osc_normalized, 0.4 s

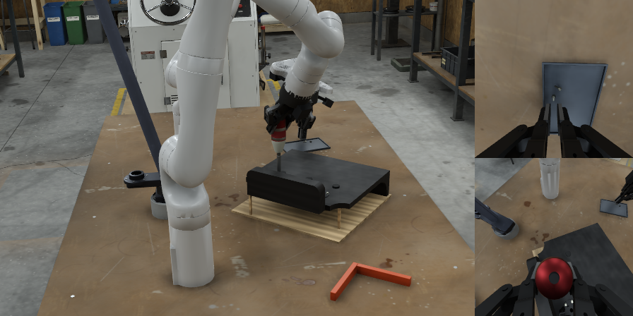R 294 -57 252, -28 50 -82, 88 48 -1, 37. L 431 430 44, -12 -3 -99, 24 -97 0, 10. Camera 100 -1606 814, 5 92 -38, 100 -7 -4

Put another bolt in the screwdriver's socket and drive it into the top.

[0.000, 0.000, 0.000, 0.000, 0.000, 0.000, 0.36, 0.000, 0.000, 0.000, 0.000, 0.000, 0.000, 0.77]
